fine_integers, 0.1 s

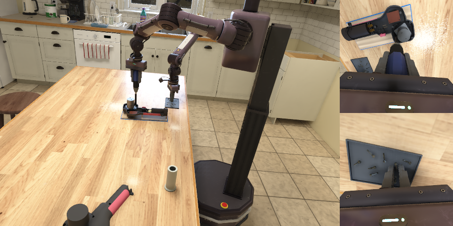R 444 -86 15, -1 0 -100, 59 -81 0, 10. L 588 171 211, 0 -3 -100, 100 8 0, 32. Base. Camera -16 1325 725, 27 -83 -48, -93 -36 9
44382,-8584,1503,-29827,-9794,86,1037,58849,17121,21095,21144,22926,-320,3216,0,0,0

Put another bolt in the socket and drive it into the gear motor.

44363,-8574,1341,-29819,-9806,73,37,58757,17196,21125,21148,22927,-315,0,8,-12,1
